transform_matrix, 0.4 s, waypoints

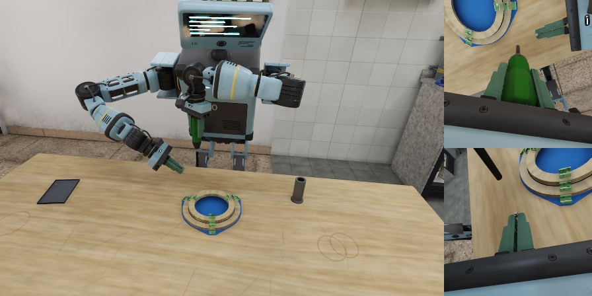R 403 -112 75, 0 81 -59, 98 -12 -18, 2. L 404 -42 246, -1 0 -100, -61 -79 1, 34. Base. Camera 1271 146 656, -88 -9 -47, -12 99 2
right matrix: 0.214 0.977 -0.004 0.403 0.574 -0.123 0.809 -0.112 0.790 -0.175 -0.587 0.075; gripper: 0.002
left matrix: 0.793 -0.610 -0.010 0.404 -0.610 -0.793 0.001 -0.042 -0.008 0.005 -1.000 0.246; gripper: 0.034
base: 0.000 0.000 0.000

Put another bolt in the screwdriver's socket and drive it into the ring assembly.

right matrix: 0.009 1.000 -0.001 0.397 0.554 -0.004 0.833 -0.059 0.833 -0.008 -0.554 0.076; gripper: 0.000
left matrix: 0.793 -0.610 -0.010 0.403 -0.610 -0.793 0.001 -0.042 -0.009 0.005 -1.000 0.247; gripper: 0.000
